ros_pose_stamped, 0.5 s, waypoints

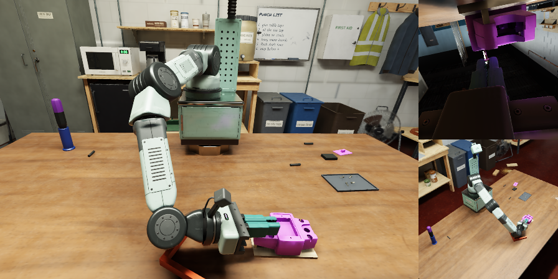R 553 106 839, -11 98 -14, -99 -11 0, 6. Camera 877 -56 1187, -91 6 -41, 5 100 3
pose: {position: {x: 0.5533, y: 0.1057, z: 0.8388}, orientation: {x: -0.564, y: 0.503, z: 0.489, w: 0.436}}
gripper: {position: 0.0061}

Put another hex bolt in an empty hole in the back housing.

pose: {position: {x: 0.5528, y: 0.1060, z: 0.8275}, orientation: {x: -0.565, y: 0.503, z: 0.488, w: 0.435}}
gripper: {position: 0.0001}
